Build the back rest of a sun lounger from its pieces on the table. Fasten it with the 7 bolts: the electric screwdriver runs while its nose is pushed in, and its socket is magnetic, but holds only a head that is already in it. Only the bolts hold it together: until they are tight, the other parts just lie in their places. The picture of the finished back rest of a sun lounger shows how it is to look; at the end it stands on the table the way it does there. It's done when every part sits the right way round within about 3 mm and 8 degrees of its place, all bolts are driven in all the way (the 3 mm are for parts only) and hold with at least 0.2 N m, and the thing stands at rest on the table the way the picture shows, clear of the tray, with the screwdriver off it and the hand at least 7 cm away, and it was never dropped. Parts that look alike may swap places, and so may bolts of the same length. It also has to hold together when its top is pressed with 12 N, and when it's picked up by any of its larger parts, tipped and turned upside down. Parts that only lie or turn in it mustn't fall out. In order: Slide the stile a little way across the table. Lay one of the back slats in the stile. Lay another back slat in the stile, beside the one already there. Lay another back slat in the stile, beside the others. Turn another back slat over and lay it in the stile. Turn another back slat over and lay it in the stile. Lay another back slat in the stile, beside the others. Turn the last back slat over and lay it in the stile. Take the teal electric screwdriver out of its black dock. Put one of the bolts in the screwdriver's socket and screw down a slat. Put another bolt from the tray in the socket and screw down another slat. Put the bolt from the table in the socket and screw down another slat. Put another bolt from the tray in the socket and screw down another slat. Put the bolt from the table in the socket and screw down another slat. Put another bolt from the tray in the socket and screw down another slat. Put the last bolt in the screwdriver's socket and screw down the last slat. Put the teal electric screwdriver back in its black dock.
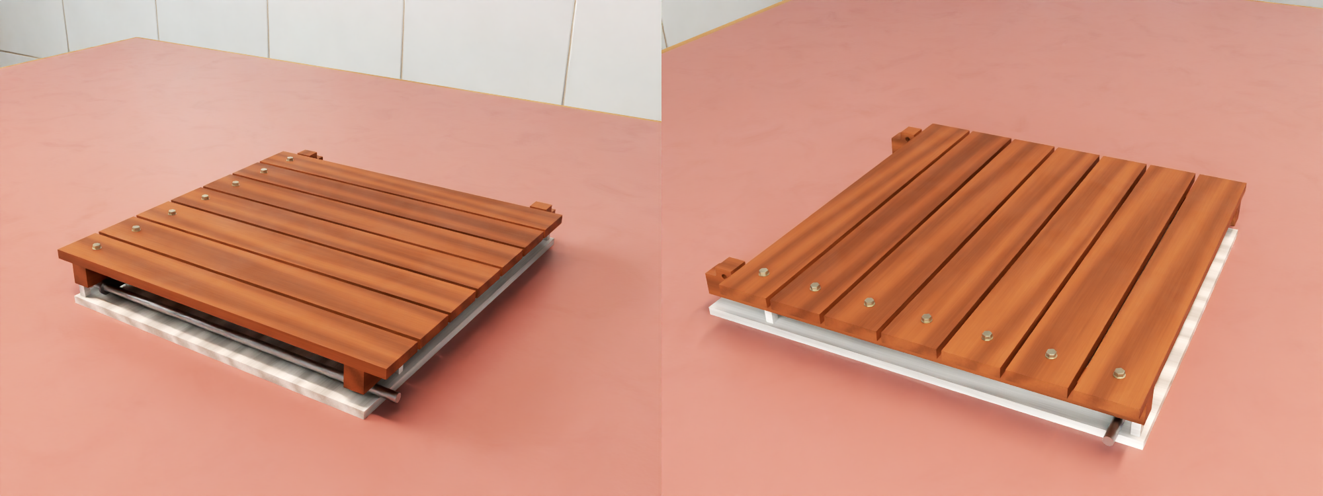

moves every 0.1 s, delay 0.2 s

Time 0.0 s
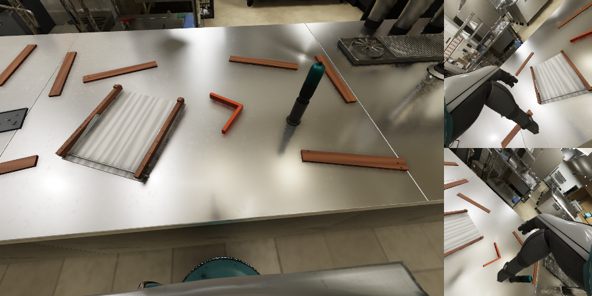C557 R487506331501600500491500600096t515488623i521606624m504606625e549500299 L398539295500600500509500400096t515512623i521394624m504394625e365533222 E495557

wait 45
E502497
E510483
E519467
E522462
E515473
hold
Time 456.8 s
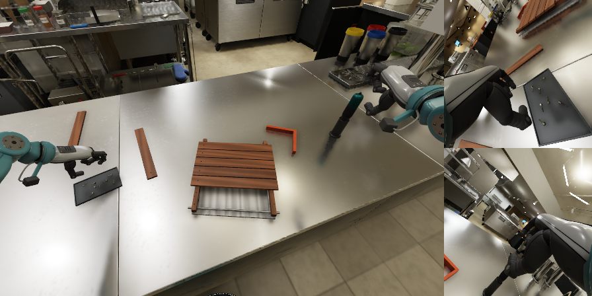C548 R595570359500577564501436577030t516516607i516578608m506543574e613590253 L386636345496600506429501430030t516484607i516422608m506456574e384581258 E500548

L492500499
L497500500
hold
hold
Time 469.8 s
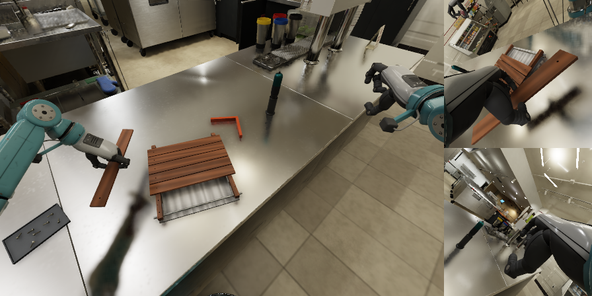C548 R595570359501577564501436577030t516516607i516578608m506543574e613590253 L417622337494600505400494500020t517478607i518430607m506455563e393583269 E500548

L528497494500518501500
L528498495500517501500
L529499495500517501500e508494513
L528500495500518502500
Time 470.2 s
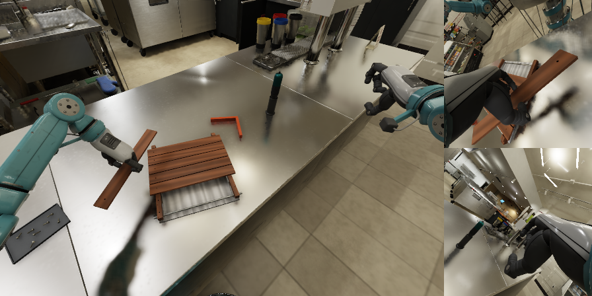C548 R595570359501577564501436577030t516516607i516578608m506543574e613590253 L430620334493599508404491527020t517478607i518430607m506455563e397583273 E500548

L527501495500518502500e509493513
L528503495500517501500e509493513
L529504496500517501500
L530505495500518501500e514493515
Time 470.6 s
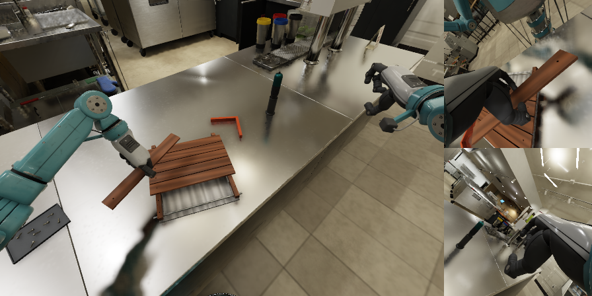C548 R595570359501577564501436577030t516516607i516578608m506543574e613590253 L441620332492599510414488550020t517478607i518430607m506455563e401581278 E500548

L530505495500518502500
L530505494501518502500
L529507494501518501500e520498512
L527508495500517501500e518493513
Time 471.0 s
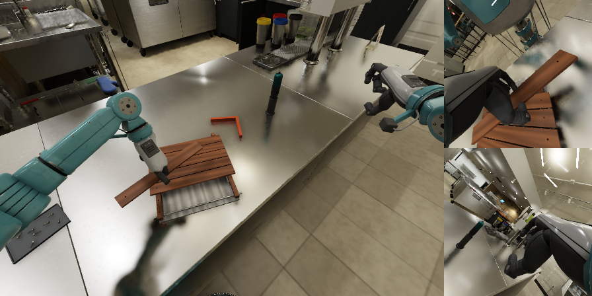C548 R595570359501577564501436577030t516516607i516578608m506543574e613590253 L454622330492599512431486571020t517478607i518430607m506455563e407579285 E500548

L527510496500517501500
L528511495500518502500
L525511495501516502500t501490497
L521510495501513501500
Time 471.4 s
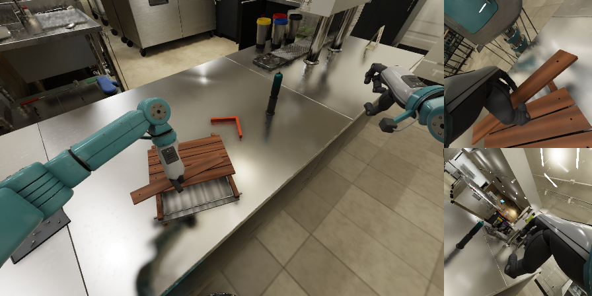C548 R595570359501577564501436577030t516516607i516578608m506543574e613590253 L466627328494599514452485586020t517478607i518430607m506455563e416578290 E500548

L516507496500509500500
L511504498500506501500
L505502500
L502501500500501500500
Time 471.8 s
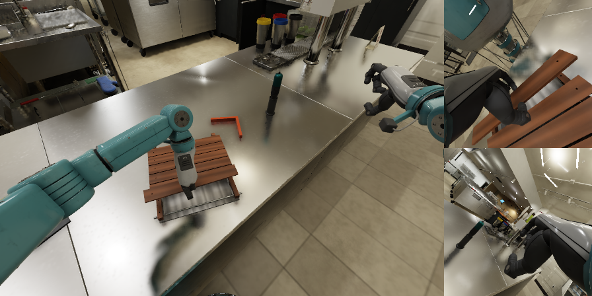C548 R595570359501577564501436577030t516516607i516578608m506543574e613590253 L474630327495599516468484593020t517478607i518430607m506455563e425578292 E500548

hold
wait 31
Li501510497
hold
hold
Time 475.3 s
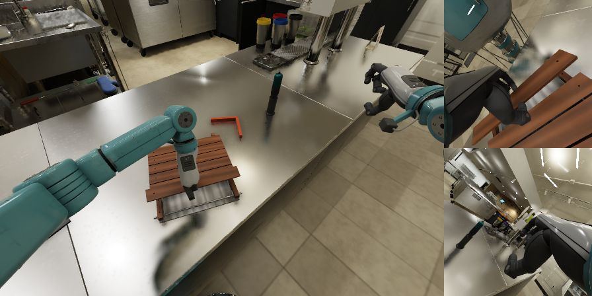C548 R595570359500577564501436577030t516516607i516578608m506543574e613590253 L475631327495599516470483594020t517478607i518430607m506455563e427578293 E500548

hold
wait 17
L500502500
L500506500501501500500
L500512499
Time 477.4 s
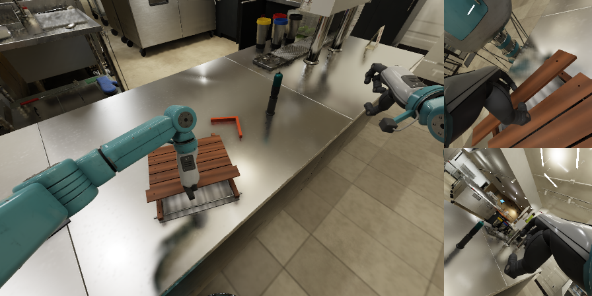C548 R595570359500577564501436577030t516516607i516578608m506543574e613590253 L475631327495599516470483594020t517478607i517430608m506455563e427578293 E500548

L500516499501501499500i501510496
L500516499
L500512500501501500500
L501508500
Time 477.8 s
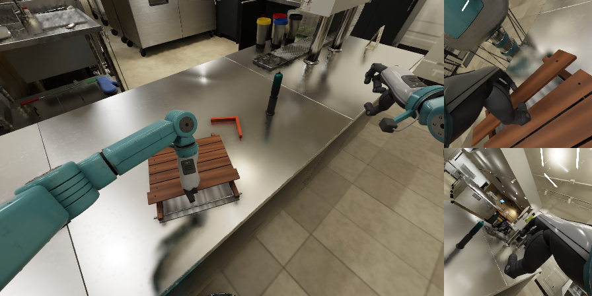C548 R595570359500577564501436577030t516516607i516578608m506543574e613590253 L475635326495598517471483594020t517478607i517430608m506455563e427580292 E500548

L501505500
hold
hold
hold
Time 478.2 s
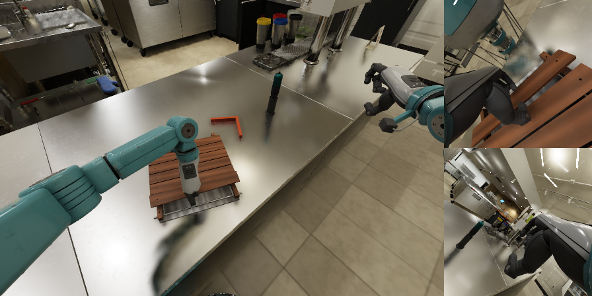C548 R595570359500577564501436577030t516516607i516578608m506543574e613590253 L475639326496598518471482594020t517478607i517430608m506455563e428581291 E500548

hold
hold
hold
hold
hold
hold
hold
hold
hold
hold
hold
Lt500490496
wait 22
Lt499490497
hold
hold
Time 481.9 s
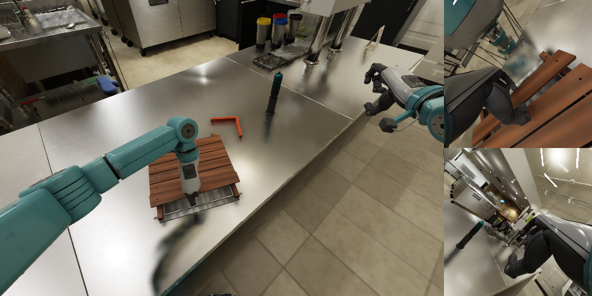C548 R595570359500577564501436577030t516516607i516578608m506543574e613590253 L475639326496598518471482594020t517478607i517430608m506455563e428581291 E500548

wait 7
Lt501490497
hold
hold
hold
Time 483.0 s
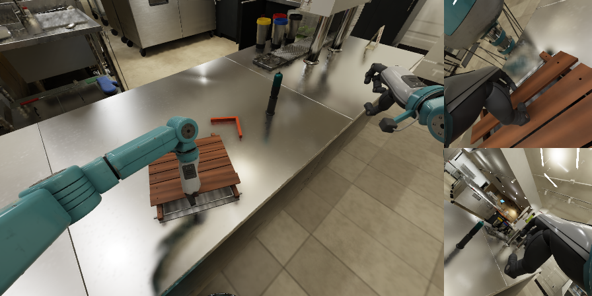C548 R595570359500577564501436577030t516516607i516578608m506543574e613590253 L475639326496598518471482594020t516478607i517430608m506455563e428581291 E500548

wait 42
Lt502490496
hold
hold
Lt500490497
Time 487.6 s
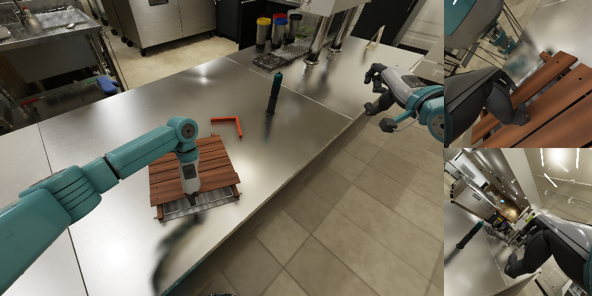C548 R595570359500577564501436577030t516516607i516578608m506543574e613590253 L475639326496598518471482594020t516478607i517430608m506455563e428581291 E500548

hold
hold
hold
hold
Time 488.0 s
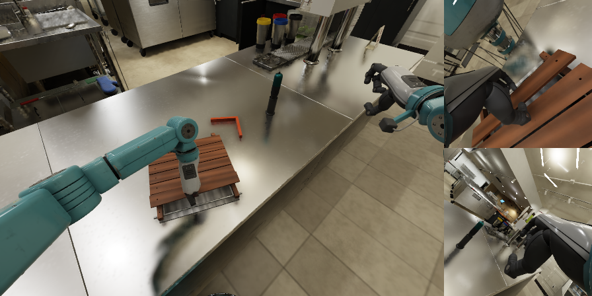C548 R595570359500577564501436577030t516516607i516578608m506543574e613590253 L475639326496598518471482594020t517478607i517430608m506455563e428581291 E500548

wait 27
Lt500490496
hold
hold
hold
hold
hold
hold
hold
hold
hold
hold
hold
hold
hold
hold
hold
hold
hold
hold
Lt499490497
hold
hold
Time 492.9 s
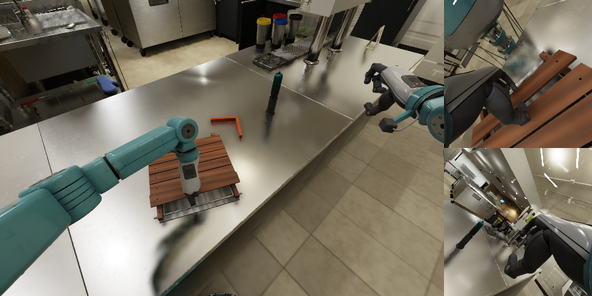C548 R595570359500577564501436577030t516516607i516578608m506543574e613590253 L475639326496598518471482594020t517478607i517430608m506455563e428581291 E500548

hold
hold
hold
Lt501490497
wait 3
